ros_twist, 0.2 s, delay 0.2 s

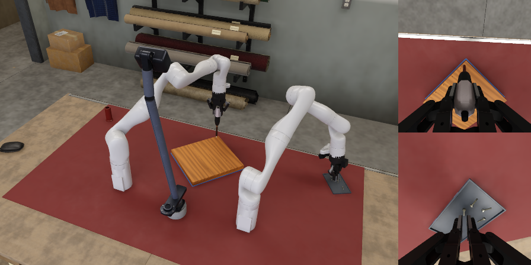R 505 -688 801, -8 -19 -98, 91 -41 0, 8. L 592 6 971, 0 0 -100, 5 -100 0, 29. Camera -997 -499 2074, 74 29 -60, 37 -93 1

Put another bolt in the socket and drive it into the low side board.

right_twist: {linear: {x: -0.004, y: 0.003, z: -0.017}, angular: {x: 0.00, y: 0.00, z: 0.00}}
right_gripper: {position: 0.009}
left_twist: {linear: {x: 0.001, y: -0.005, z: -0.018}, angular: {x: 0.00, y: 0.00, z: 0.00}}
left_gripper: {position: 0.015}
